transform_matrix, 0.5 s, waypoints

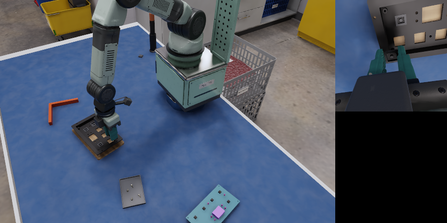R 415 90 826, -1 0 -100, 22 -98 0, 25. Camera 575 795 1602, -37 -62 -69, -86 51 0
matrix: 0.975 0.220 -0.005 0.415 0.220 -0.975 -0.003 0.090 -0.006 0.002 -1.000 0.826; gripper: 0.025

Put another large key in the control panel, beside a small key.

matrix: 0.977 0.213 -0.004 0.428 0.213 -0.977 -0.005 0.070 -0.005 0.004 -1.000 0.808; gripper: 0.020
